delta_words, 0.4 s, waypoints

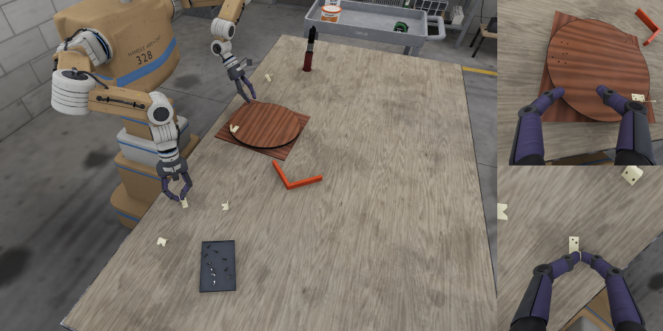R -216 801 643, 9 97 -24, -95 1 -32, 0, tips 0 -6 145, 0 6 146. L 16 758 1147, 52 73 -45, -36 -29 -89, 50, tips 0 34 146, 0 -33 147. Base. Camera 824, 1 71 70, 100 -1 0

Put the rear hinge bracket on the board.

R right 6 up 21 away 5 tipaway 1 cw 7 tipright 2t500509495i500485493 L right 1 ccw 1 open 1i500500500 B500500500
